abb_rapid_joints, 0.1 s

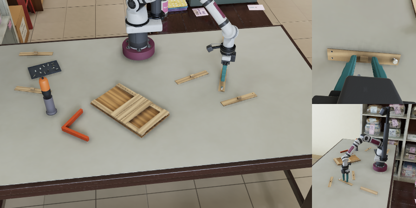R joints -52 54 79 -15 54 -33, 297 382 25, 0 -1 -100, 94 -33 0, 34. Camera 1654 -99 1130, -73 8 -67, 12 99 -1
MoveAbsJ [-52.3,54.5,79.2,-14.6,54.2,-32.6], vmax, fine, tool0;
g_MoveTo 34.3;

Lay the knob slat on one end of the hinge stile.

MoveAbsJ [-52.3,55.3,79.4,-14.2,52.8,-32.2], vmax, fine, tool0;
